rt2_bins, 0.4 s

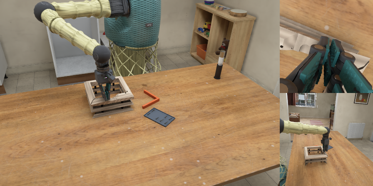R 698 -534 128, 6 0 -100, -3 -100 0, 5. Base. Camera 1705 -862 816, -74 39 -54, 46 89 1

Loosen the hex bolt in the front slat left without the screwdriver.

0 127 134 128 128 128 214 255 128 128 128
